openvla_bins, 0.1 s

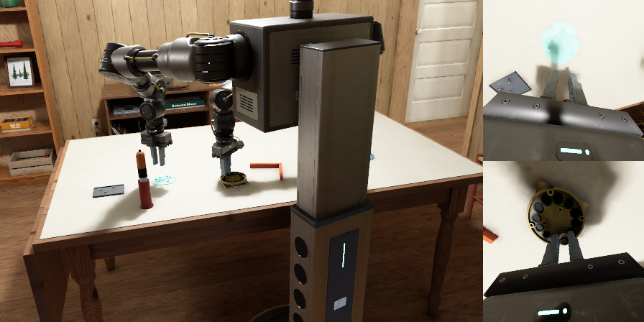R -61 40 1718, 3 92 39, -54 34 -77, 18. L -316 3 1683, 3 92 39, 90 15 -41, 21. Base. Camera 1509, -3 -92 -39

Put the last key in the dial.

129 129 129 128 128 128 27 128 128 128 128 128 128 50 128 128 128
